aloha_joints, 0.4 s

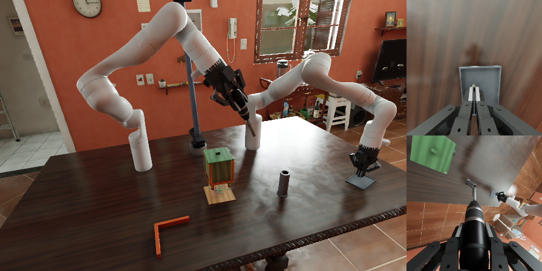R joints -8 58 -120 69 66 89 121, 500 34 452, 14 58 -80, -37 78 50, 36. L joints -9 57 48 83 -46 60 -38, 522 642 40, 0 0 -100, 96 26 0, 2. Camera 1140 -254 665, -87 22 -43, 27 96 -5
[-0.158, 1.001, 0.840, 1.451, -0.805, 1.055, -0.663, 0.02, -0.136, 1.014, -2.090, 1.210, 1.155, 1.552, 2.111, 0.42]

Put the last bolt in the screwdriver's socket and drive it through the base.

[-0.129, 0.874, 0.825, 1.517, -0.764, 1.088, -0.485, 0.01, -0.137, 1.013, -2.092, 1.209, 1.154, 1.552, 2.111, 0.00]
